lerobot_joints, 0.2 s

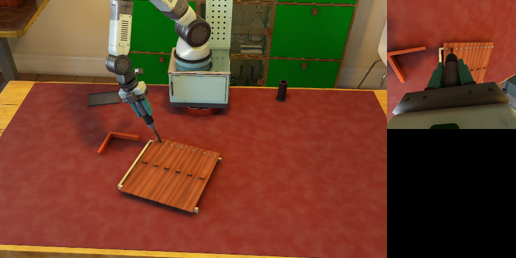R joints 59 34 22 126 7 35 -41, 296 -201 175, 2 35 -94, 8 93 35, 34. Camera 1525 58 1129, -77 -4 -64, -5 100 -1
{"j1.pos": 59.2, "j2.pos": 34.2, "j3.pos": 22.4, "j4.pos": 125.6, "j5.pos": 7.4, "j6.pos": 35.0, "j7.pos": -41.0, "grip.pos": 36}

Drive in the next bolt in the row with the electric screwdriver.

{"j1.pos": 62.1, "j2.pos": 35.5, "j3.pos": 23.4, "j4.pos": 124.3, "j5.pos": 8.4, "j6.pos": 36.6, "j7.pos": -43.5, "grip.pos": 1}
